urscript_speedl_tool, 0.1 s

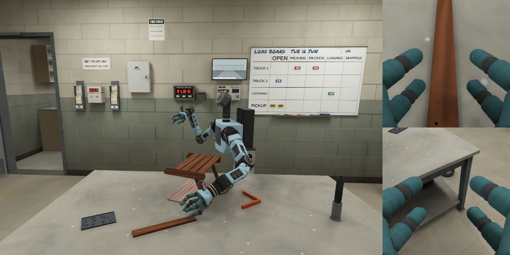R -139 304 2020, -58 34 -74, -79 0 61, 45, tips 18 -31 131, 19 31 131, -19 31 131, -19 -31 131. L -19 567 978, -82 44 -37, -41 0 91, 45, tips 19 31 131, 19 -31 131, -19 -31 131, -19 31 131. Base. Camera 625, 0 18 98, 100 0 0

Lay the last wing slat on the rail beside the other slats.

speedl(in_tool([0.000, 0.000, 0.000, 0.00, 0.00, 0.00]), a=5) # right
rq_move(151) # right
set_thumb([0.000, 0.000, 0.000]) # right
set_index([0.000, 0.000, 0.000]) # right
set_middle([0.000, 0.000, 0.000]) # right
set_ring([0.000, 0.000, 0.000]) # right
speedl(in_tool([0.000, 0.000, 0.000, 0.00, 0.00, 0.00]), a=5) # left
rq_move(151) # left
set_thumb([0.000, 0.000, 0.000]) # left
set_index([0.000, 0.000, 0.000]) # left
set_middle([0.000, 0.000, 0.000]) # left
set_ring([0.000, 0.000, 0.000]) # left
set_base([0.000, 0.000, 0.00])
